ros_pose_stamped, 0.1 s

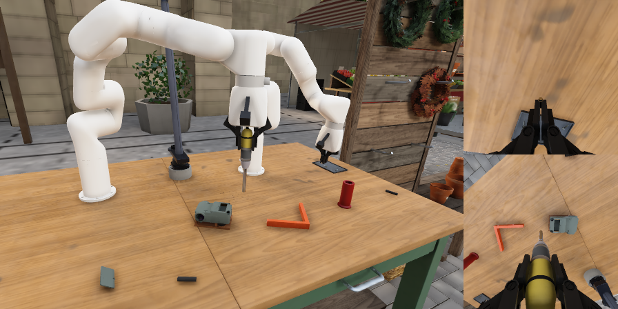R 440 96 278, 0 0 -100, -53 -85 0, 31. L 215 627 81, -8 -8 -99, -92 -39 11, 2. Camera 1054 -230 480, -86 39 -33, 41 91 3
right_pose: {position: {x: 0.4398, y: 0.0955, z: 0.2778}, orientation: {x: 0.962, y: -0.273, z: 0.000, w: 0.002}}
right_gripper: {position: 0.0314}
left_pose: {position: {x: 0.2154, y: 0.6270, z: 0.0815}, orientation: {x: 0.833, y: -0.550, z: -0.012, w: 0.057}}
left_gripper: {position: 0.0018}

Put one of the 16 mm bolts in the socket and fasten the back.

right_pose: {position: {x: 0.4399, y: 0.0953, z: 0.2787}, orientation: {x: 0.962, y: -0.273, z: 0.000, w: 0.001}}
right_gripper: {position: 0.0007}
left_pose: {position: {x: 0.2427, y: 0.5781, z: 0.0902}, orientation: {x: 0.747, y: -0.652, z: 0.009, w: 0.129}}
left_gripper: {position: 0.0000}
